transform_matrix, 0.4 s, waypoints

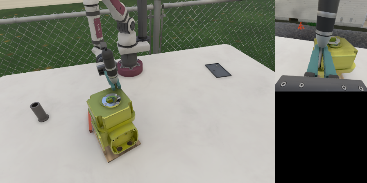R 411 -117 206, 97 18 -15, 17 -98 -4, 10. Camera 866 -125 561, -74 15 -65, 22 97 -4
matrix: 0.155 0.172 0.973 0.411 -0.012 -0.984 0.176 -0.117 0.988 -0.038 -0.151 0.206; gripper: 0.010

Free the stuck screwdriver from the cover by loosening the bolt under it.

matrix: 0.146 0.170 0.975 0.413 0.025 -0.985 0.168 -0.116 0.989 0.000 -0.148 0.206; gripper: 0.024
